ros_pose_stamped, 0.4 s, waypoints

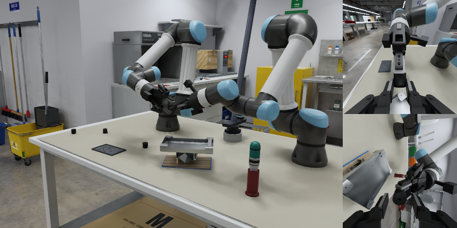R 430 -95 245, 0 92 -38, 1 38 92, 49. L 428 -47 239, 0 -92 -38, -100 0 0, 25. Camera 1437 778 503, -74 -63 -22, -65 76 0
right_pose: {position: {x: 0.4298, y: -0.0954, z: 0.2451}, orientation: {x: -0.003, y: -0.831, z: -0.557, w: 0.002}}
right_gripper: {position: 0.0486}
left_pose: {position: {x: 0.4285, y: -0.0468, z: 0.2393}, orientation: {x: 0.588, y: -0.588, z: 0.392, w: 0.393}}
left_gripper: {position: 0.0248}

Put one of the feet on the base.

right_pose: {position: {x: 0.4297, y: -0.1000, z: 0.2470}, orientation: {x: 0.001, y: -0.832, z: -0.554, w: 0.001}}
right_gripper: {position: 0.0485}
left_pose: {position: {x: 0.4286, y: -0.0414, z: 0.2409}, orientation: {x: 0.589, y: -0.586, z: 0.394, w: 0.393}}
left_gripper: {position: 0.0003}
